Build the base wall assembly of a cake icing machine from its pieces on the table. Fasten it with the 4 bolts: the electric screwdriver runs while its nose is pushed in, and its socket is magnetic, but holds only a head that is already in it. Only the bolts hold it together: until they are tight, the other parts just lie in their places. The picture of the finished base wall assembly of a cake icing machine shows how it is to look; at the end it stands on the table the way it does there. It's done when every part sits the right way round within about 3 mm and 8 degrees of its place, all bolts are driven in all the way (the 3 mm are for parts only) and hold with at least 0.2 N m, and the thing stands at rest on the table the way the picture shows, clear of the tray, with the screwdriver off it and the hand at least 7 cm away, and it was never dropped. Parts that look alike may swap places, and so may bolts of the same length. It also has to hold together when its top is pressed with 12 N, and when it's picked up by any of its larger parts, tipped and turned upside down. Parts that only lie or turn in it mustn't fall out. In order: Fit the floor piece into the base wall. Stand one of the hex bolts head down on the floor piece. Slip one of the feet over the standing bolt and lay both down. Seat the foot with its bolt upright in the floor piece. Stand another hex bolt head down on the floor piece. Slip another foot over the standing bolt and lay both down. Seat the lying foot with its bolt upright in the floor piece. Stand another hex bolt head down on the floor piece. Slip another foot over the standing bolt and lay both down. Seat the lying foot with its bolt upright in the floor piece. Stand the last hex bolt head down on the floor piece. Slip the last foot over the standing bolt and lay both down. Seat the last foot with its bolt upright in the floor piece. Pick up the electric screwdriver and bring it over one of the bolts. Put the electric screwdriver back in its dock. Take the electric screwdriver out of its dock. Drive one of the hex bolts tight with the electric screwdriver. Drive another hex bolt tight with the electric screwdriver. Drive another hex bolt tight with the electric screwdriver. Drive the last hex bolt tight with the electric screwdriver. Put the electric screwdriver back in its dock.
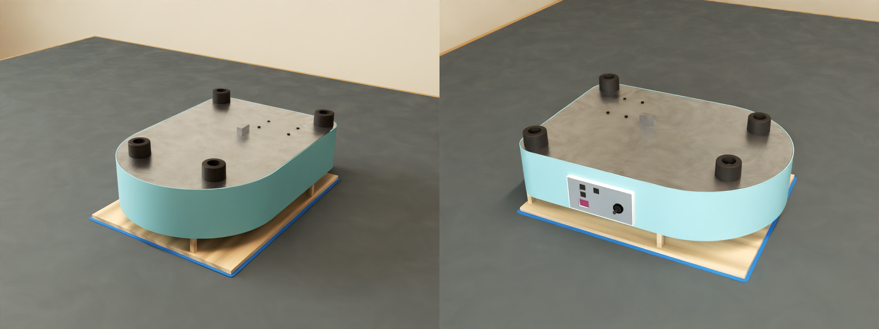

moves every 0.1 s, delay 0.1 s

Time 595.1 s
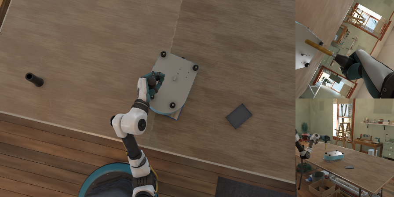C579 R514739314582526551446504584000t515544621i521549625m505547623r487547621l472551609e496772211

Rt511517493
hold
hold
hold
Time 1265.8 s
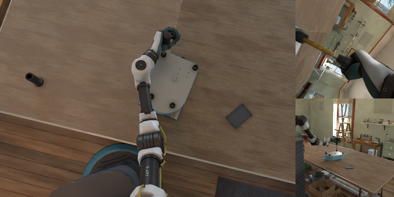C579 R532752363594517528472499596000t516543622i521550625m505544622r487547621l473563609e502735248

hold
hold
hold
hold
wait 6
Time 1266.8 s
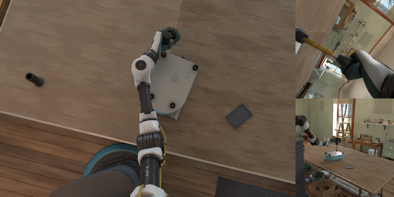C579 R532752363594517528472499596000t516543622i521550625m505544622r487547621l473563609e502735248

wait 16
Rl502499500
hold
hold
hold
hold
hold
hold
hold
Rl501500500
hold
hold
Rl501499500
hold
hold
hold
Rl502499500
hold
hold
hold
hold
Rt506518493
hold
hold
hold
Rl501498499
hold
Ri497477487l501499500
Rl501500500
hold
hold
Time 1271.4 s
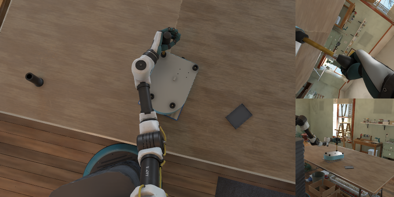C579 R532752363594517528472499596000t516542622i521549625m505544622r488546621l473561609e502735248

Rt507519492
hold
hold
hold
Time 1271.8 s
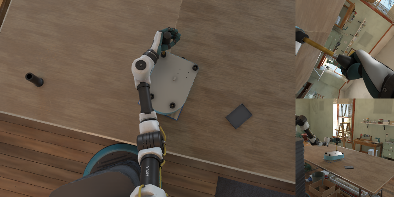C579 R532752363594517528472499596000t516543622i521549625m505544622r488546621l473561609e502735248

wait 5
R499497499
hold
hold
hold
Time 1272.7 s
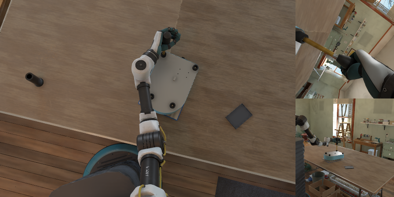C579 R532752363594517528472499596000t516543622i521549625m505544622r488546621l473561609e502735248

hold
hold
hold
hold
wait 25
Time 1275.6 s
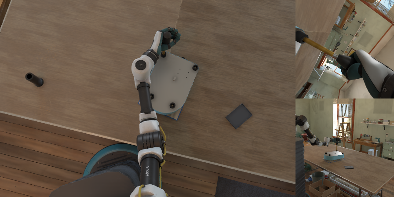C579 R532752363594517528472499596000t516543622i521549625m505544622r488546621l473561609e502735248

hold
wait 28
Rl500499500
hold
Rl501499500
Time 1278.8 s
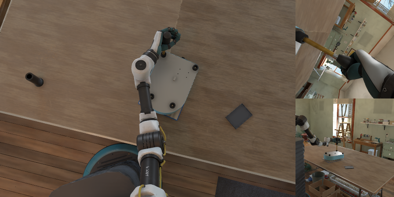C579 R532752363594517528472499596000t516543622i521549625m505544622r488546621l473561609e502735248

hold
Rl501498500
hold
hold
hold
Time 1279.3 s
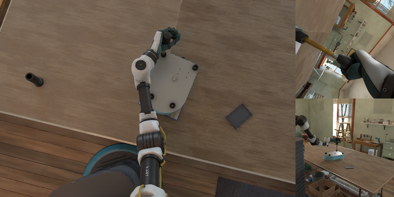C579 R532752363594517528472499596000t516543622i521549625m505544622r488546621l473560609e502735248

hold
hold
R499497498
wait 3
Rl502498500
hold
hold
Ri497477487l501498499
hold
hold
Rl501501500
hold
